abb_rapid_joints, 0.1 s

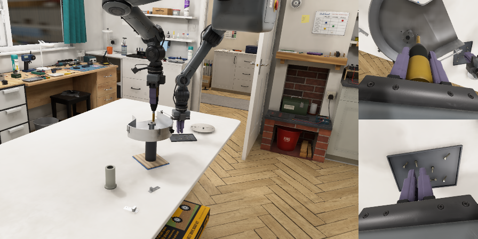R joints 48 34 -115 66 -33 -14 -7, 357 -295 43, 0 0 -100, -77 -64 0, 9. L joints 79 7 -115 96 -65 -13 14, 364 4 289, 0 0 -100, 27 -96 0, 36. Torso joints 691. Base. Camera -260 1127 652, 38 -86 -33, -91 -42 6
T_ROB_R: MoveAbsJ [48.4,34.1,-114.8,65.9,-32.6,-13.6,-7.5], vmax, fine, tool0;
T_ROB_R: g_MoveTo 8.6;
T_ROB_L: MoveAbsJ [79.5,7.5,-114.7,96.1,-65.1,-12.5,13.7], vmax, fine, tool0;
T_ROB_L: g_MoveTo 36.2;
Set_torso [690.7];
Set_base [0.0,0.0,0.0];

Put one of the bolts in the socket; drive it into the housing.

T_ROB_R: g_MoveTo 18.6;
T_ROB_L: MoveAbsJ [78.8,7.5,-115.2,95.7,-64.5,-13.0,13.1], vmax, fine, tool0;
T_ROB_L: g_MoveTo 27.4;
Set_base [-0.1,0.0,0.0];
